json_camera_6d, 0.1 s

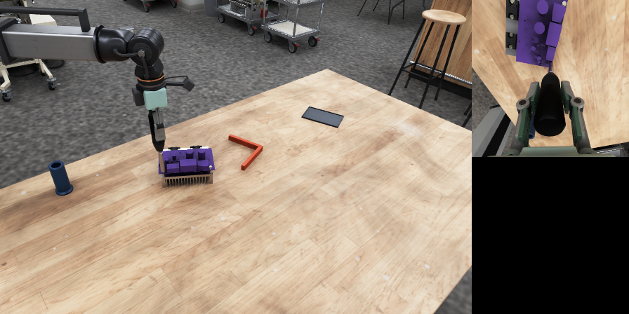R -207 -70 940, -2 79 61, 42 56 -72, 33. Base. Camera 723, 4 -79 -61
{"arm": {"position": [-0.207, -0.070, 0.940], "rotation": [0.909, -0.241, 0.341, 0.417, 0.559, -0.717], "gripper": 0.033}, "base": [0.000, 0.000, 0.000]}

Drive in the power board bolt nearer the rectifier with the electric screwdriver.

{"arm": {"position": [-0.207, -0.067, 0.943], "rotation": [0.909, -0.236, 0.344, 0.416, 0.571, -0.708], "gripper": 0.015}, "base": [0.000, 0.000, 0.000]}
